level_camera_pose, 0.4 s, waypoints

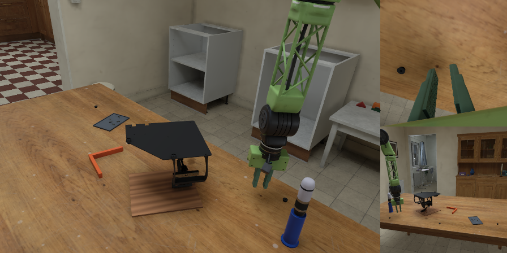R 255 597 701, -5 100 -1, -100 -5 7, 22. Base. Camera 643, 3 48 88, 100 -5 0
R564649425495600499400495507022 B500500500

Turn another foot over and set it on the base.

R584655422506599514408500539022
